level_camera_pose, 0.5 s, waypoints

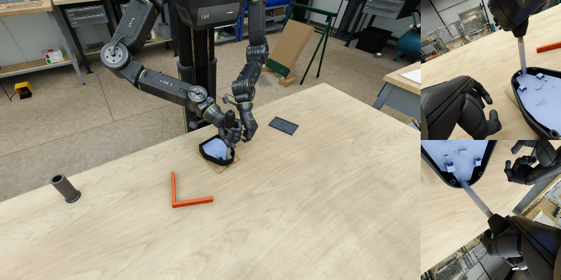R 69 459 445, 22 16 -96, 88 39 26, 0, tips 32 55 86, 16 29 61, 4 28 62, -8 24 60, -19 27 58. L 114 573 591, -28 94 -19, -55 0 83, 5, tips 14 -27 91, 15 -51 92, 6 -37 62, -9 -34 56, -18 -33 50. Base. Camera 617, -1 70 72, 100 1 0
R517615361522516404588539526000t500500500i500500500m500500500r500500500l500500500 L528643398472594481445500583005t500500500i500500500m500500500r500500500l500500500 B500500500

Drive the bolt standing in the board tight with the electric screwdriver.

R519615361528517406586539533000t497507496i500510484m500507481r499511478l500505480 Lt500499500i500501500l500500499
